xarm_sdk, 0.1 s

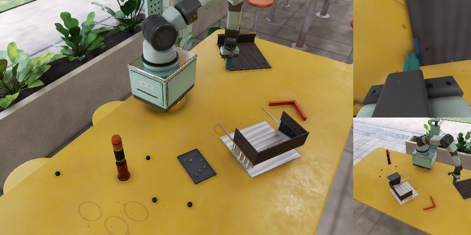R 122 437 14, 0 0 -100, 74 68 0, 0. Camera 673 -879 911, -42 60 -68, 82 57 0
arm.set_servo_cartesian([121.9, 437.0, 14.5, -179.9, -0.2, 132.6])
arm.set_gripper_position(0)

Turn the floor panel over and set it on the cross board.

arm.set_servo_cartesian([146.5, 446.1, 14.5, -180.2, -0.1, 137.1])
